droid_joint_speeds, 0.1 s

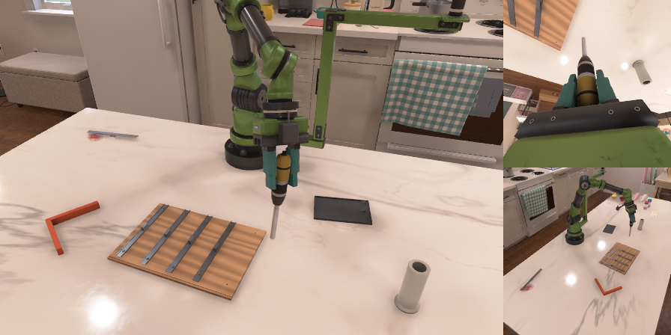R joints 12 16 48 99 -35 58 -13, 418 212 225, 33 14 -93, -62 78 -10, 35. Camera 988 351 632, -79 -28 -54, -33 95 -1

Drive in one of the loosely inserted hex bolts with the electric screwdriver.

[0.55, -0.49, -0.12, 0.59, 0.62, -0.30, 0.00, 1.00]
